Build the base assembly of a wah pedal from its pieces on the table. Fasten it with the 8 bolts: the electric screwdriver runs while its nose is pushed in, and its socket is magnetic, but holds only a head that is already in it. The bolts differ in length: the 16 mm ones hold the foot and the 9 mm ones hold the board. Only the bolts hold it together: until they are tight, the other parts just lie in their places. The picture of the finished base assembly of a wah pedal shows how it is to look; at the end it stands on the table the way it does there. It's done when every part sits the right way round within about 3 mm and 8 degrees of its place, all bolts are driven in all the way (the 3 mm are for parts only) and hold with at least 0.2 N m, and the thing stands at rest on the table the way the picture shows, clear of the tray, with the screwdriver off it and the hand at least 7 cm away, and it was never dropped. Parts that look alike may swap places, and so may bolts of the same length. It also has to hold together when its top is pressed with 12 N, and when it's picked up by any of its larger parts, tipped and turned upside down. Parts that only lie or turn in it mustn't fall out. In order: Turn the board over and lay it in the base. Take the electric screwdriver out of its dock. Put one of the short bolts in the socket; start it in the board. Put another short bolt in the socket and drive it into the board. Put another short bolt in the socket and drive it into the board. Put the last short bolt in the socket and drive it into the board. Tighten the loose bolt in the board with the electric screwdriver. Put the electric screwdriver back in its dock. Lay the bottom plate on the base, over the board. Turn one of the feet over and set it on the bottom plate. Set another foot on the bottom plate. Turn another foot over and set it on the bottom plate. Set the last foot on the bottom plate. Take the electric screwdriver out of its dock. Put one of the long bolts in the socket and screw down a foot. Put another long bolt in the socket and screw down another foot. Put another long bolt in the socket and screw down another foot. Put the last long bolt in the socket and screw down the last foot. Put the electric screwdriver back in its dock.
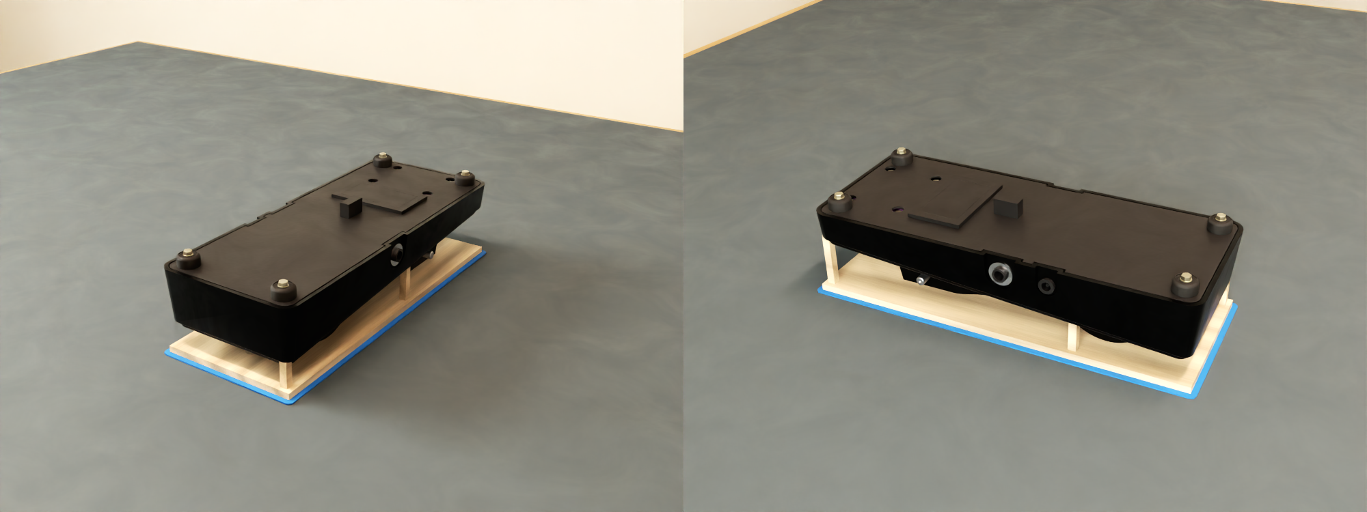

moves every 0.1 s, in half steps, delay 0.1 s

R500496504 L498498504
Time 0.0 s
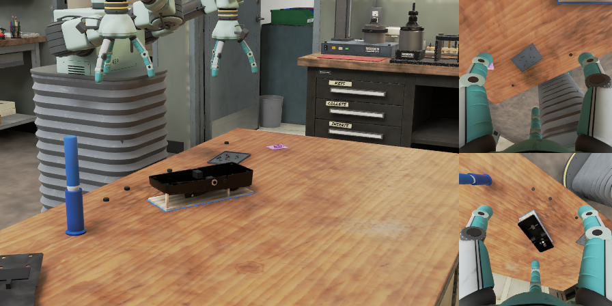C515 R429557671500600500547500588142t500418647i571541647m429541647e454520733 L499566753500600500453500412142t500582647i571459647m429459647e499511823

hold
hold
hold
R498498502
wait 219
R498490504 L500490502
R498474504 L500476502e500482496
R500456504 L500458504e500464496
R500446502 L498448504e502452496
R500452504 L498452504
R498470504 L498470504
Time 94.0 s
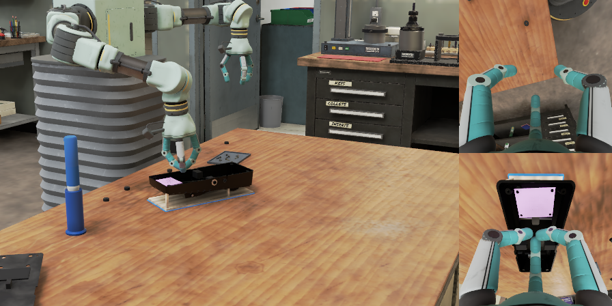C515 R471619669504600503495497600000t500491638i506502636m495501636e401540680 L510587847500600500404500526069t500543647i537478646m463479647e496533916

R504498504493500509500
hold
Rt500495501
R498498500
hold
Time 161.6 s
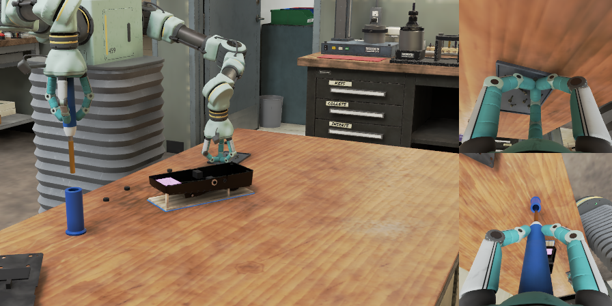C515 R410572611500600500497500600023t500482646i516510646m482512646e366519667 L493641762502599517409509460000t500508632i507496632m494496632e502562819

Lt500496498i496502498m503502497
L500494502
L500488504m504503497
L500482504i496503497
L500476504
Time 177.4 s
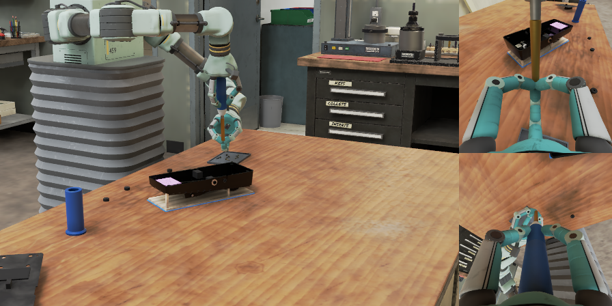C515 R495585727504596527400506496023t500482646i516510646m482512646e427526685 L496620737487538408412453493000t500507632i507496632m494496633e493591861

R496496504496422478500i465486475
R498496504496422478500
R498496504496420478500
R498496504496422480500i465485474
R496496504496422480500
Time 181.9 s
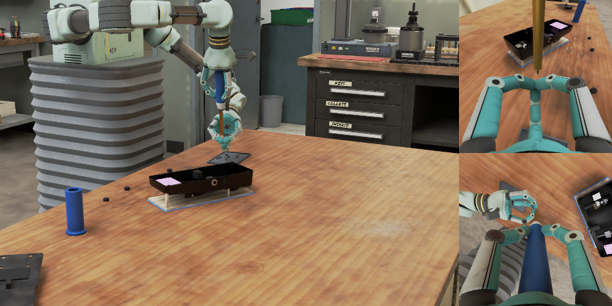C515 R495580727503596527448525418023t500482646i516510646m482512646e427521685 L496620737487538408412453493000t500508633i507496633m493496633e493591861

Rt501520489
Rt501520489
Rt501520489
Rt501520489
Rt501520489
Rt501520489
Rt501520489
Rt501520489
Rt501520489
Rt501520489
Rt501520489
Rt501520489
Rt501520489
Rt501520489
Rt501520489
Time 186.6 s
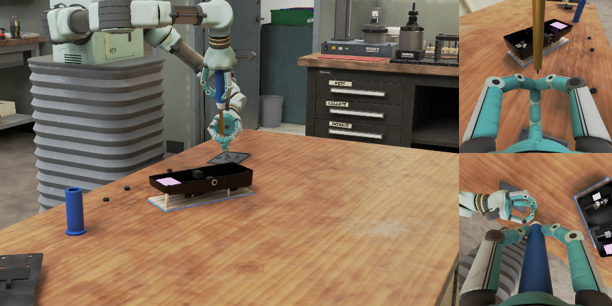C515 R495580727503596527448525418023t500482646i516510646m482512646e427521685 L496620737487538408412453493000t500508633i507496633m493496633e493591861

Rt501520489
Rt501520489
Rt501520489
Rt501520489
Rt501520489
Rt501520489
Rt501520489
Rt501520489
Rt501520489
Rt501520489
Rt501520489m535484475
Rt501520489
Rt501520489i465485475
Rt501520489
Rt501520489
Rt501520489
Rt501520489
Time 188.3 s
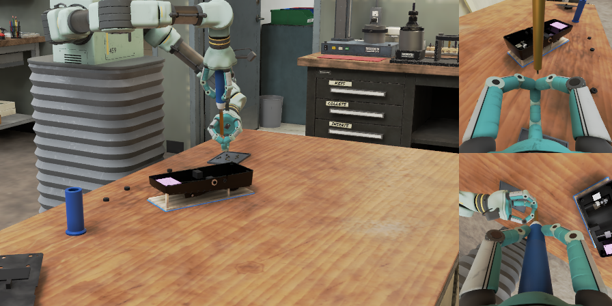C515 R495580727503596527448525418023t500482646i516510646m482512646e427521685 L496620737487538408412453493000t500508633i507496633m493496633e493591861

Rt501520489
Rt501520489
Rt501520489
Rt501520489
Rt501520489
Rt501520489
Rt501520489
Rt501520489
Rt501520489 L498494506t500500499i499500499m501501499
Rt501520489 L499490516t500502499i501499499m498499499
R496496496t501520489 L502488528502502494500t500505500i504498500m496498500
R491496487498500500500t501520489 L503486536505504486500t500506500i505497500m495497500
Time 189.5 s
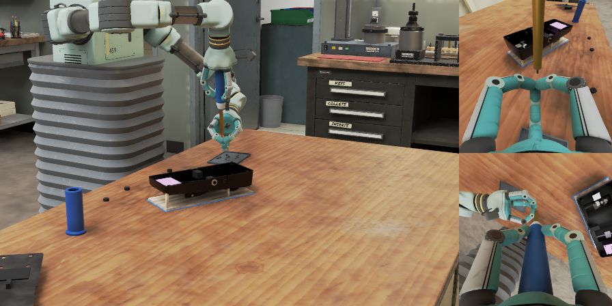C515 R495580727503596527448525418023t500482646i516510646m482512646e427521685 L496619738487538408412454493002t500509632i508496632m493495632e493591863

R481498468496500500500t501520489 L505488541508510473500m496498500
R470498447494500499500t501520489 L505494539513516461500
R460500424492500501500t501520489 L505500533518524447500
R452500406490500501500t501520489 L504506522523530438500
R447502395488500503500t501520489 L507512515526536432500
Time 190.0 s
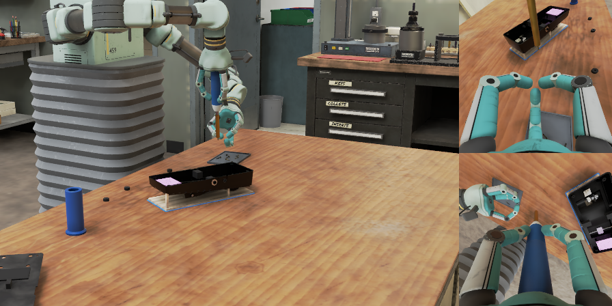C515 R490580717503597524448522417023t500482646i516510646m482512646e419520680 L498619746489549413403478500012t500514632i512493632m488493632e497585867

R443504389488500503500t501520489 L505516510528540432500
R443502391488500503500t501520489 L507516511528542432500
R443502389486500503500t501520489 L507516513530546434500
R443502391486500503500t501520489 L505514512531548438500
R443502391486500503500t501520489 L505514510533552441500
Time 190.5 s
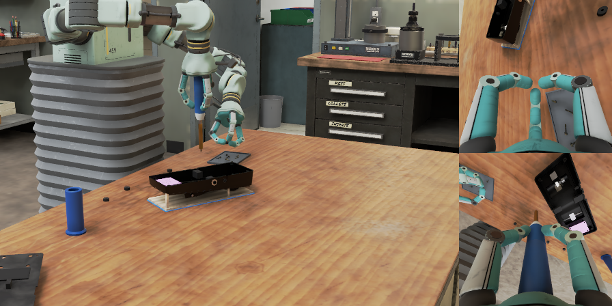C515 R478582692501599515448513416023t500482646i516510646m482512646e406518674 L500624749494570428408524531012t500514632i512493632m488493632e503576861

R443500391486500503500t501520489 L505516510533554445500
R443500389486500503500t501520489 L507518511533556447500
R447502395486500501500t501520489 L505516510534558451500
R450508403488500501500t501520489 L505516512536562453500
R457514420490500501500t501520489m535484474 L505516512538564457500
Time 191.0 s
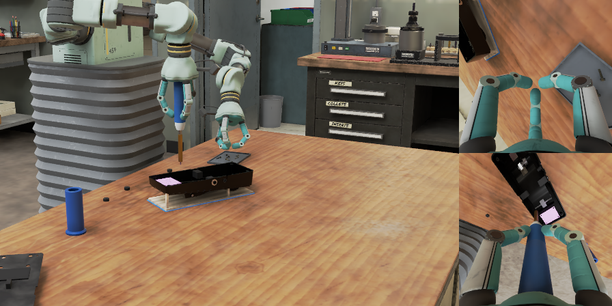C515 R466583668500600505447504415023t500482646i516510646m482512646e395518670 L501628752501586449444543571012t500514632i512493632m488493632e507566850

R467516437492500501500t501520489 L507518513537564461500
R477516460t501520489 L507518513537564463500
R488516481t501520489 L507518513539566467500
R493510493t501520489 L505516512539564471500
Rt501520489 L505512510534558479500
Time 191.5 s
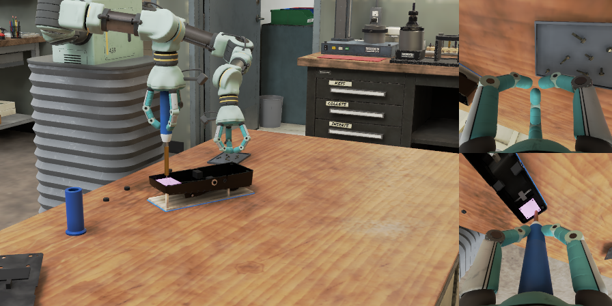C515 R460588657499600501447501415023t500482646i516510646m482512646e391520669 L503633755508596473498527596012t500514632i512493632m488493632e509559837

Rt501520489 L503510508527546484500
Rt501520489 L501508506521534490500
Rt501520489 L502504504513522493500
Rt501520489 L500500504506510497500
Rt501520489
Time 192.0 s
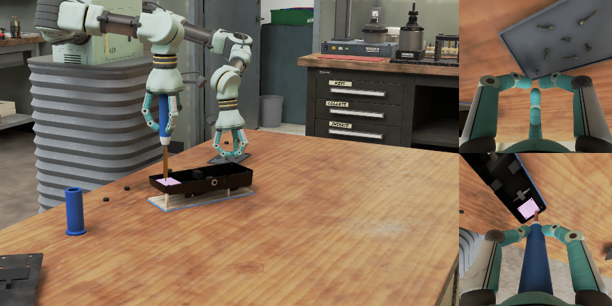C515 R460589656499600501447501415023t500482646i516510646m482512646e391520669 L504635756512599487528509595012t500514632i512493632m488493632e508557831

Rt501520489
Rt501521489
Rt501521489
Rt501520489
Rt501520489
Rt501520489
Rt501521489
Rt501521489
Rt501520489
Rt501520489
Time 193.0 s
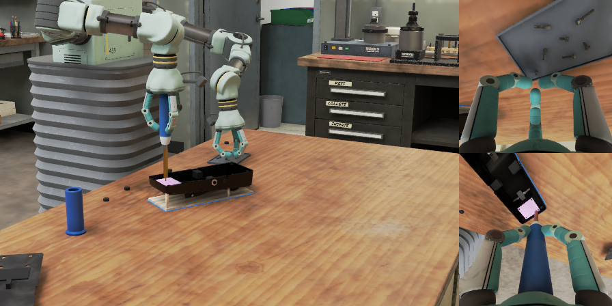C515 R460589656499600501447501415023t500483646i516510646m482512646e391520669 L504635756512599488528509595012t500514632i512493632m488493632e508557830

Rt501521489
Rt501521489
Rt501521489m534484475
Rt501520489
Rt501520489
Rt501520488
Ri465484474m535484474
hold
Rt501520489i466484475m534484475
Rt501520489i466485475
Rt501520489m534484474
Rt501520489i465484474
Rt501520489
Rt501520489
Rt501520489i466484475m534484475
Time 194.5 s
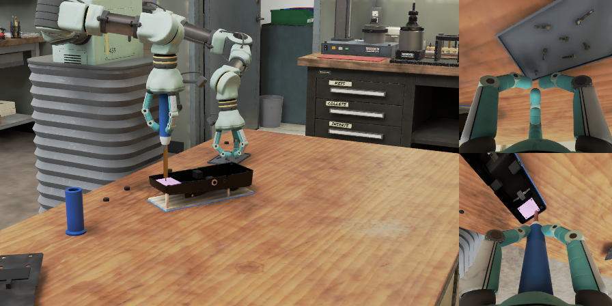C515 R460589656499600501447501415023t500483645i516510646m482512646e391520669 L504635756512599488528509596012t500514632i512493632m488493632e508557830

Rt501520489
Rt501520489
Rt501520489i465484474m534484474
Rt501520489
Rt501520489
Rt501520489i466484475
Rt501520489
Rt501520489
Rt501520489i465484474
Rt501520489
Rt501520489
Rt501520489i466485475m534484475
Rt501520489
Rt501520489
Rt501520489i465484474
Rt501520489
Rt501520489
Rt501520489i466484475
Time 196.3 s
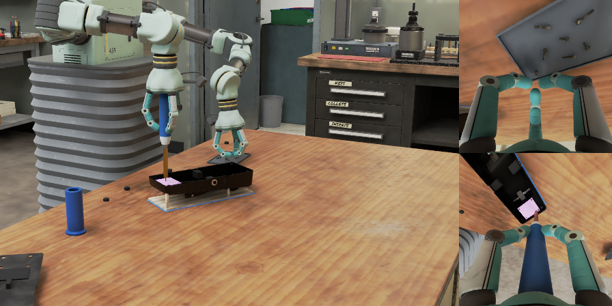C515 R460589656499600501447501415023t500483645i516510646m482512646e391520669 L504635756512599488528509596012t500514632i512493632m488493632e508557830

Rt501520489
Rt501520489
Rt501520489i465484474
Rt501520489
Rt501520489
Rt501520489
Rt501520489
Rt501520489
Rt501520489
Rt501520489
Rt501520489
Rt501520489
Rt501520489
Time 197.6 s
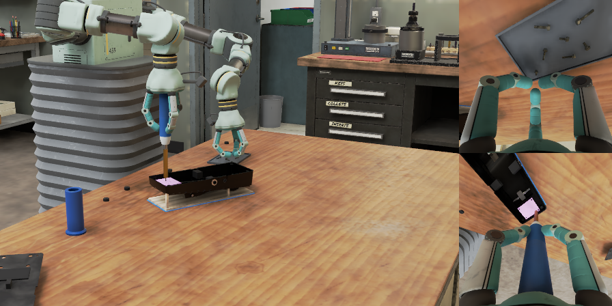C515 R460589656499600501447501415023t500483645i516510646m482512646e391520669 L504635756512599488528509596012t500514632i512493632m488493632e508557830

Rt501520489
Rt501520489
Rt501520489
Rt501520489
Rt501520489
Rt501520489
Rt501520489
Rt501520489
Rt501520489
Rt501520489
Rt501520489
Rt501520489
Rt501520489
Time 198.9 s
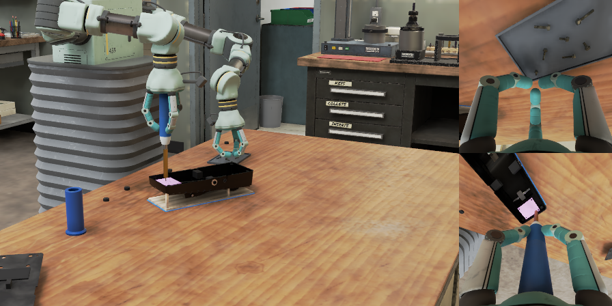C515 R460589656499600501447501415023t500483645i516510646m482512646e391520669 L504635756512599488528509596012t500514632i512493632m488493632e508557830

R500498502t501520489
R500500498t501520489
R502502496498500502500t501520489
R502502494t501520489
R500502496t501520489
Rt501520489
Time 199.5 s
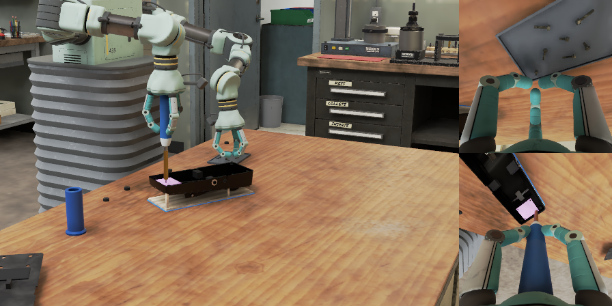C515 R461590655498600501447500415023t500483645i516510646m482512646e393521669 L504635756512599488528509596012t500514632i512493632m488493632e508557830

Rt501520489
Rt501520489
Rt501520489m534483475
Rt501520489
Rt501520489
Rt501520489
R500494504t501520489
Rt501520489
R500498504t501520489
R500500504t501520489
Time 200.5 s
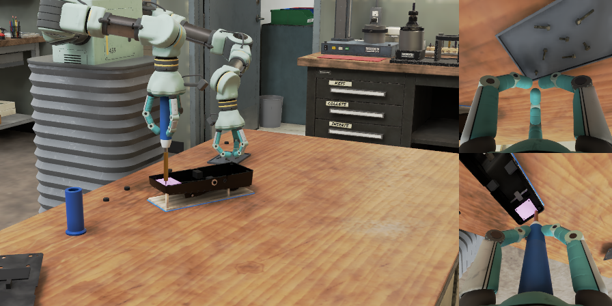C515 R461590655498600500447500415023t500483645i516510646m482512646e393521669 L504635756512599488528509596012t500514632i512493632m488493632e508557830

R500502504t501520489
R500502504t501520489
R498502504t501520489
R498502504t501520489
R498502504t501520489
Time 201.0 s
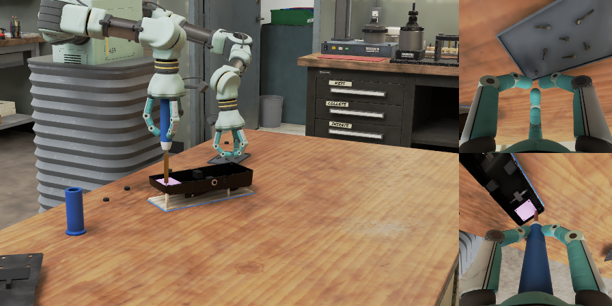C515 R461592655498600500447500415023t500483645i516510646m482512646e393522669 L504635756512599488528509596012t500514632i512493632m488493632e508557830

R500502504t501520489
R498494504t501520489
Rt501520489
Rt501520489
Rt501520489
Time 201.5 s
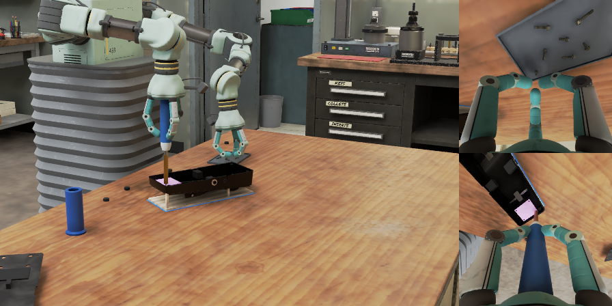C515 R461592655498600500447499415023t500483645i516510646m482512646e393522669 L504635756512599488528509596012t500514632i512493632m488493632e508557830

R500494504t501520489
Rt501520489
Rt501520489
Rt501520489
Rt501520489
Rt501520489
Rt501520489m534484475
Rt501520489
Rt501520489
Rt501520489
Rt501520489
Rt501520489
Rt501520489
Rt501520489
Rt501520489
Rt501520489
Rt501520489
Rt501520489
Rt501520489
Rt501520489
Rt501520489
Rt501520489
Rt501520489
Rt501520489
Rt501520489
Rt501520489
Rt501520489
Rt501520489
Rt501520489
Rt501520489
Rt501520489
Rt501520489
Rt501520489
Rt501520489
Rt501520489
Rt501520489
Rt501520489
Rt501520489
Rt501520489
Rt501520489
Rt501520489
Rt501520489
Rt501520489
Rt501520489
Rt501520489
Rt501520489i465483474
Rt501520489
Rt501520489
Rt501520489
Rt501520489
Rt501520489
Rt501520489
Rt501520489
Rt501520489
Rt501520489
Rt501520489
R498496504t501520489
R500504502t501520489
R500510504t501520489
R500516504t501520489
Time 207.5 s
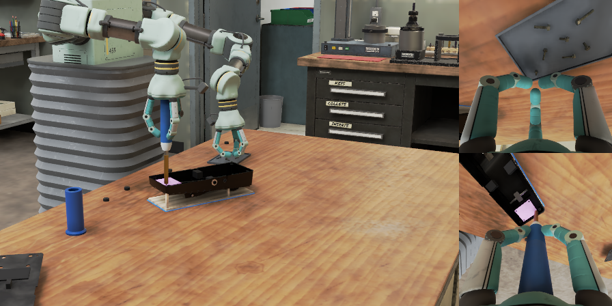C515 R461592655498600500447500415023t500483645i516510646m482512646e393522669 L504635756512599488528509595012t500514632i512493632m488493632e508557830

R499518506t501520489
R498518504t501520489i466484474
R496518504t501520489i466483474
R494518499t501520489
R494518496t501520489
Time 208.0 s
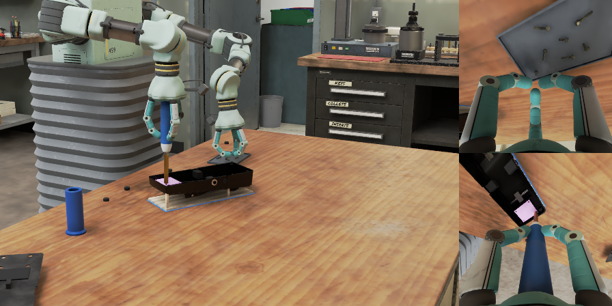C515 R461593656498600500447500415023t500482645i516510646m482512645e393523669 L504635756512599487528509595012t500514632i512493632m488493632e508557830

Rt500524486i468481476m530481478
R499514494t500525485i468482476
R498510500
R498510502
R496510504
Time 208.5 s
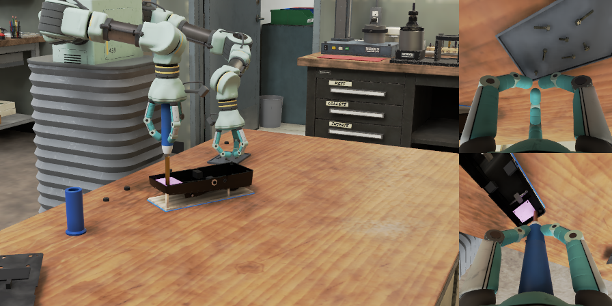C515 R461594655499600501447500415023t500482645i516509646m482511645e394523669 L504635756512599488528509595012t500514632i512493632m488493632e508557830

Rm531482478
R494510501
hold
hold
hold
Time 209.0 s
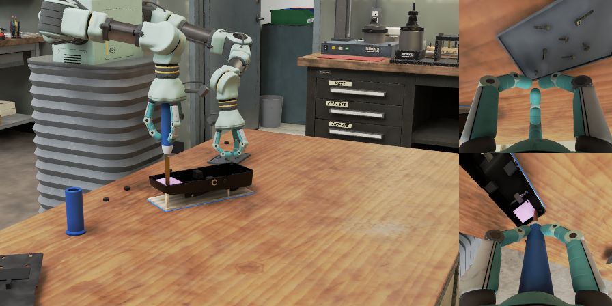C515 R461594655499600501447500415023t500482645i516509646m482511645e393523669 L504635756512599488528509595012t500514632i512493632m488493632e508557830

R494504501
R494498501
R494492501
R496488502
R496490502
